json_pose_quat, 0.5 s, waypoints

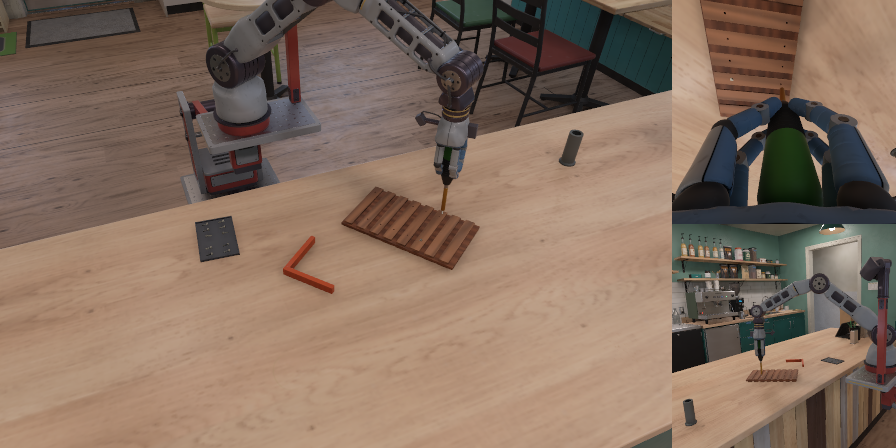R 870 370 171, -1 6 -100, -68 73 5, 6, tips 21 -10 145, 18 13 146, -18 12 145, -18 -11 145. Base. Camera 1757 -284 928, -70 28 -66, 38 93 0
{"arm": {"position": [0.870, 0.370, 0.171], "rotation": [0.005, -0.368, 0.930, 0.029], "gripper": 0.006, "thumb": [0.021, -0.010, 0.145], "index": [0.018, 0.013, 0.146], "middle": [-0.018, 0.012, 0.145], "ring": [-0.018, -0.011, 0.145]}, "base": [0.000, 0.000, 0.000]}

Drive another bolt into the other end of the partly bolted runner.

{"arm": {"position": [0.867, 0.365, 0.167], "gripper": 0.000, "thumb": [0.019, 0.003, 0.139], "index": [0.019, -0.009, 0.135], "middle": [-0.017, -0.006, 0.137], "ring": [-0.017, 0.010, 0.135]}}
